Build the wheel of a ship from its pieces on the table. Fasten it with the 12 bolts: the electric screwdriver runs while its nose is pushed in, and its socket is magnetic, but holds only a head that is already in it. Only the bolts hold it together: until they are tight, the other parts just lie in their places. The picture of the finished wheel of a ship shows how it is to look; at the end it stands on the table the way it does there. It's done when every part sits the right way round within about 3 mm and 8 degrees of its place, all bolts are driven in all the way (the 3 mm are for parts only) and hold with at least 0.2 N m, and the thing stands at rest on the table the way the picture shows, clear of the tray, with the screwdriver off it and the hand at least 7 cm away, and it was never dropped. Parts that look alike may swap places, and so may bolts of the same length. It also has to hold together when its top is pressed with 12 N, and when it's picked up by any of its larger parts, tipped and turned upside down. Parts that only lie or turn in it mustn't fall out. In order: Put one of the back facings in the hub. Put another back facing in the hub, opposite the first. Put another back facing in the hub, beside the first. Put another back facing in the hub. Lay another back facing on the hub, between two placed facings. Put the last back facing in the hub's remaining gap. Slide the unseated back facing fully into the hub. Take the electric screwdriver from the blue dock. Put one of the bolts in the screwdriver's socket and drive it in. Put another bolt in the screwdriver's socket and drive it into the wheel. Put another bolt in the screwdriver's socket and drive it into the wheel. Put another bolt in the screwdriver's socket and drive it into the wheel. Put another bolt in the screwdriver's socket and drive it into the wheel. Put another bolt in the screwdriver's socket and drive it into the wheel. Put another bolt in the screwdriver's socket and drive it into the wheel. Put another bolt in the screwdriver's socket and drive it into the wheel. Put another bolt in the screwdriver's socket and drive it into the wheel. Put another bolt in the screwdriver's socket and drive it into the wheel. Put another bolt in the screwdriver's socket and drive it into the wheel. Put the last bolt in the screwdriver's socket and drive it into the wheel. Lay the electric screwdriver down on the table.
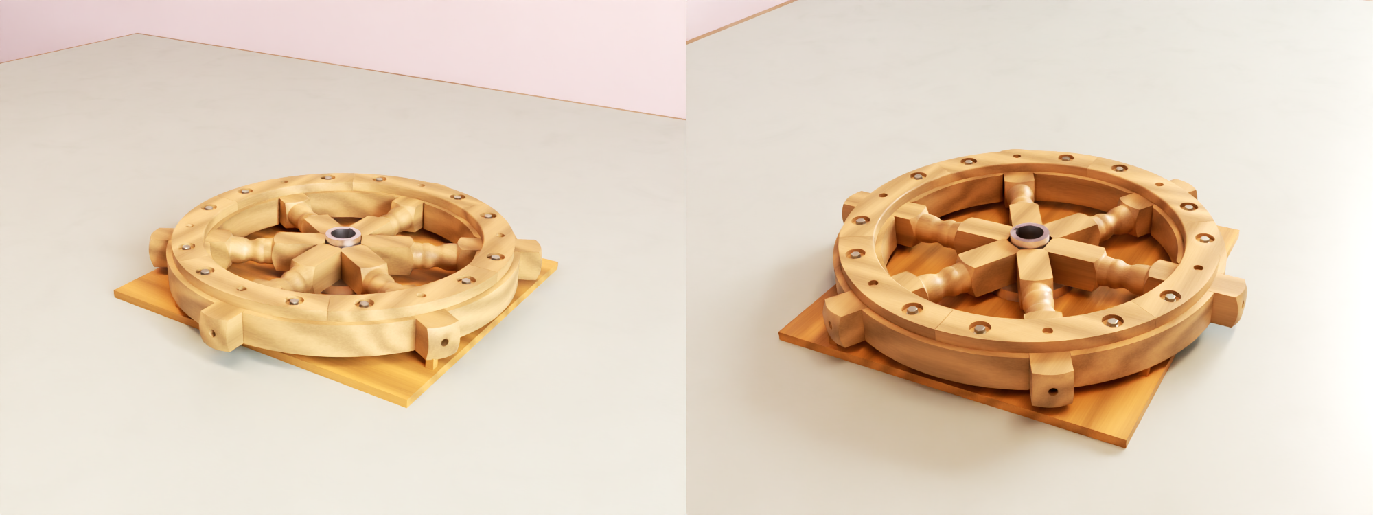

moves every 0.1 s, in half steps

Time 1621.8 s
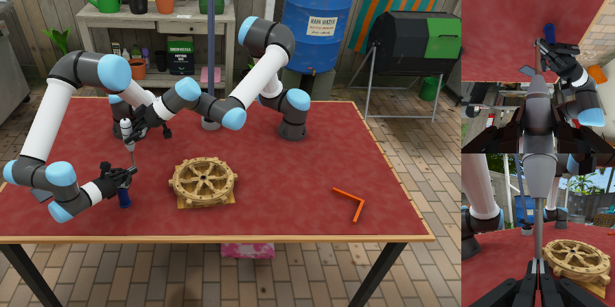C540 R415710471560510579580499439002 L416671472424564491512500401037

L500502500
hold
L500502500500500500500
hold
hold
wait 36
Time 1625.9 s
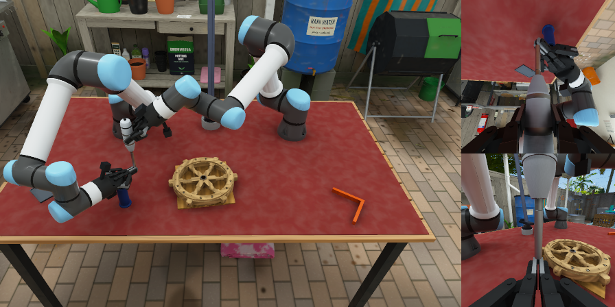C540 R415710471560510579580499439002 L416671472424564488515500401037

R500498500500500500514
R500498500500500500504
hold
R491502493 L503488501
R481502481497500499500 L508478506500502500500
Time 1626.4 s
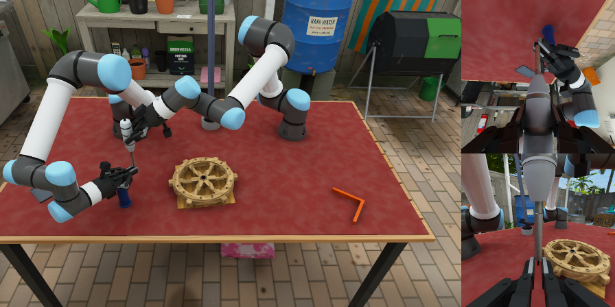C540 R414710470560510579580500439011 L416671473424564488515500401037

R464502477490500497500 L526484520499506496500
R450502478483498493490 L545502537497512492500
R441504483471496489500 L557518548499520490500
R437504491459494487500 L564528556500530487500
R435506496455492486500 L570532560500536489500
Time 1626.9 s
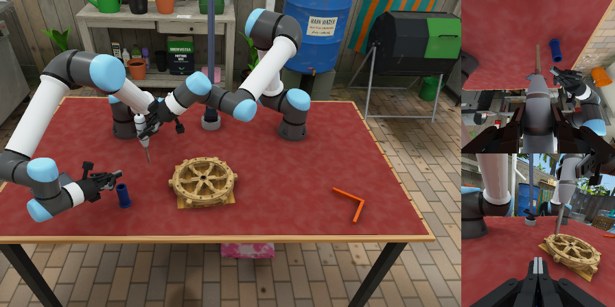C540 R400711465560522577580480444000 L428674483428569498500497400037

R434508498453490487500 L573534563501538491500
R432508501451488488500 L575534560504540492500
R435506502449486488500 L571534557505540496500
R436508504450486492500 L565542551504540501500
R436508504451484494500 L557548546506540504500
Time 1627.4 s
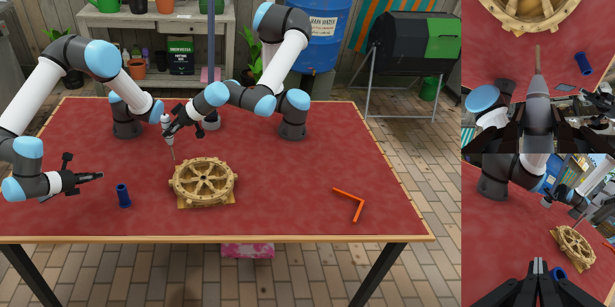C540 R382713465556547568581450468000 L447684499434571523466499406037

R437506503450480497500 L542548536507536508500
R437506503451478498500 L530544525506530511500
R438506505453478500500 L518538515505520509500
R438508505454478502500 L509530507504512505500
R438510505453476506500 L503514501501506504500
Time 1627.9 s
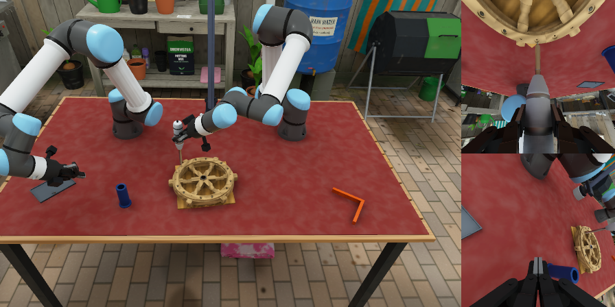C540 R365715466547572551581441509000 L454695505436565541445499416037

R436512506454472508500 L502504499
R438514505457472511500
R436518506458472513500
R438524505461470516500
R441530502462468518500
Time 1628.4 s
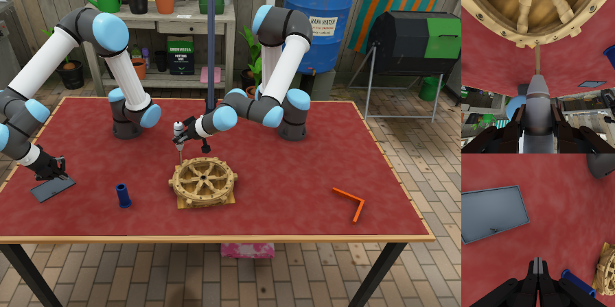C540 R347719468529591529576460550000 L454696505436564542444498417037

R445536500463468522500
R451544500464468525500
R462550501469470526500
R474550499475474526500
R485544499484480521500
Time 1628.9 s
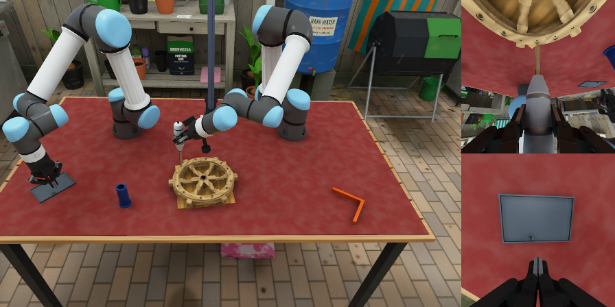C540 R335731467505600506563492578000 L454696505436564542444498417037

R496534501489488512500
R501520502494494506500
hold
L500498500
hold
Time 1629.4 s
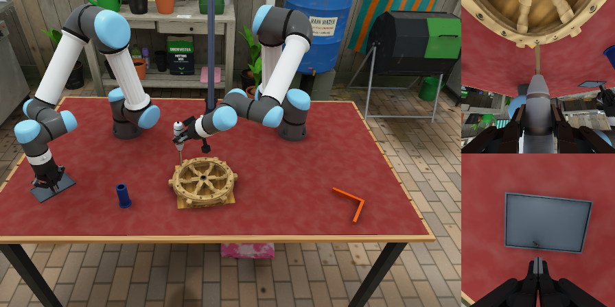C540 R334736468499600501558500581000 L454696505436564542444498417037

hold
hold
hold
hold
hold
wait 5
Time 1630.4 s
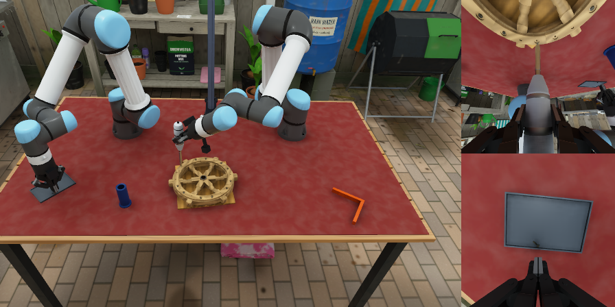C540 R334736468499600501558500581000 L454696505436564542444498417037

hold
hold
hold
hold
hold
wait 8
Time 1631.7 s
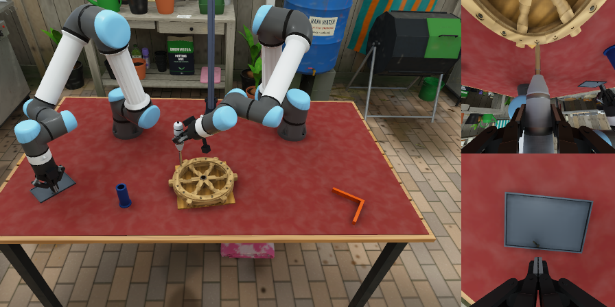C540 R334736468499600501558500581000 L454696505436564542444498417037

hold
hold
hold
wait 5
R500510500500502500500 L502502499
R500522500 L503506501
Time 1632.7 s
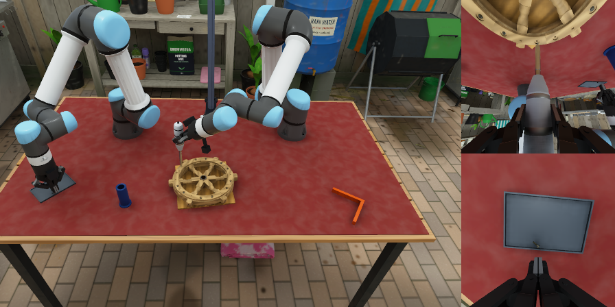C540 R334737468499600501559499581000 L454697505436564542444498417037

R500526500499502498500 L503506501
R497520499497504499500 L502504499
R492512503 L502504499
R490504508
R489500510 L500500500
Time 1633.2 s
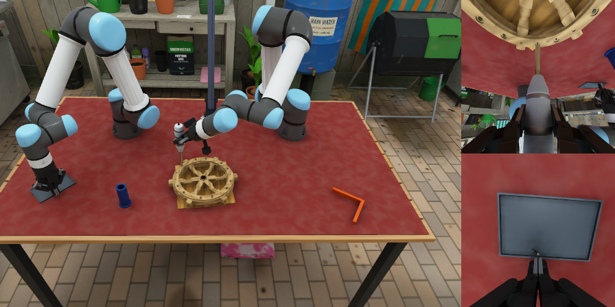C540 R333741469500600500560500580000 L455698505436564542444498417037

R488500508 L500500500
R488500508
R488500508 L500502500
R486500509 L500504500
R487500511 L502504499
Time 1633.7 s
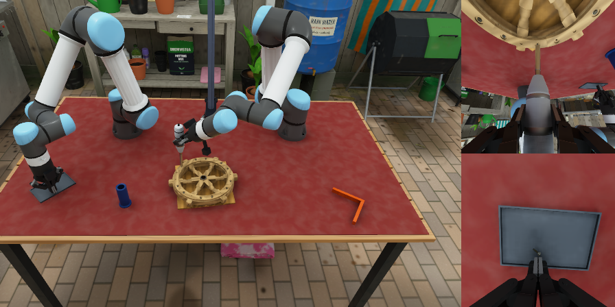C540 R329741471500600500560500580000 L455699505436564542444499417037

R492492507
R496482501
R501474497
R505472496502500499520
R507474495
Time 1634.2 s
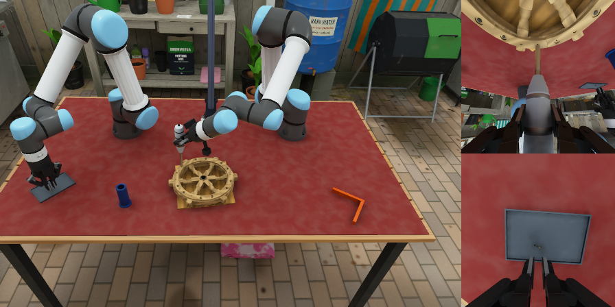C540 R329735471500600500560500580022 L455699505436564542444499417037

R505480496
hold
hold
R500500500
hold
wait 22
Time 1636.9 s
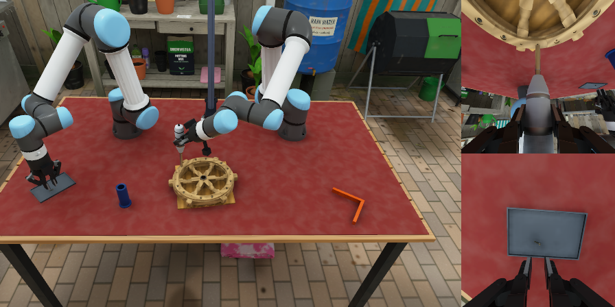C540 R330734471500600501560499580020 L455699505436564542444499417037

hold
hold
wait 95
R500496500500504500500 L500502500
R500492500500512500500 L500506500
R500490500500524500500 L500508500
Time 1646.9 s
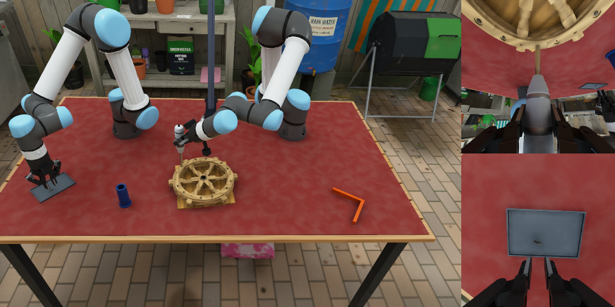C540 R330733471500600500563500577020 L455700505436564542444498417037

R498490501500538500500 L500508500
R496490501500548500500 L500508500
R494492502500552500500 L500508500
R492494503500554500500
R490496501502556499490
